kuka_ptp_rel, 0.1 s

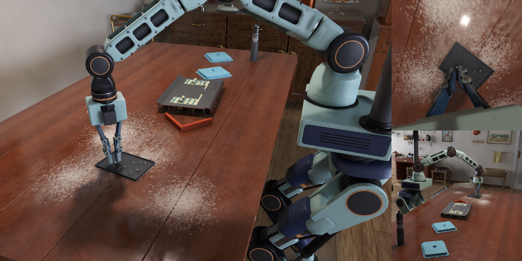R joints -20 59 15 67 -17 57 84, 593 287 38, 2 -2 -100, -73 -68 0, 10. Torso joints 309. Base. Camera 107 933 554, 30 -82 -49, -94 -34 0

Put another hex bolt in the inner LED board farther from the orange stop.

PTP_REL {A1 0.10, A2 0.28, A3 0.24, A4 0.00, A5 -0.30, A6 -0.16, A7 1.24}
